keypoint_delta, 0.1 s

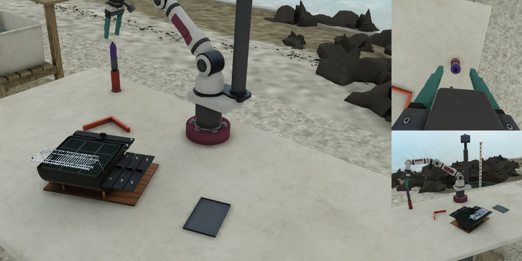R -358 571 1886, -21 97 14, 56 0 83, 56. Camera 839, 1 49 87, 100 -1 0

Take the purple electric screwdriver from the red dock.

R500502500
